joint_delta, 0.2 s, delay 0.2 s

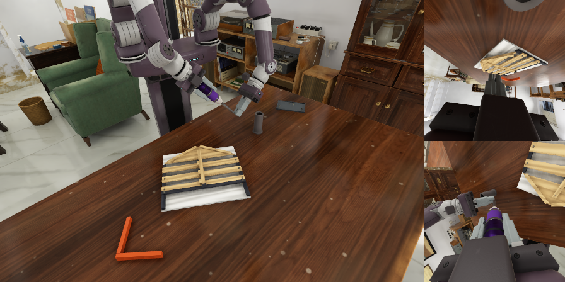R joints -5 22 34 91 63 48 -51, 458 -7 1040, 4 66 -75, 11 -75 -65, 35. L joints 13 44 34 87 72 49 14, 458 121 911, 13 -70 -70, 99 10 8, 2. Torso joints 783. Base. Camera 1147 -330 1423, -71 33 -63, 46 89 -5

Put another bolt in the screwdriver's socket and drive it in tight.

R493507506494513494492465 L500499500501499501501498 B500500500
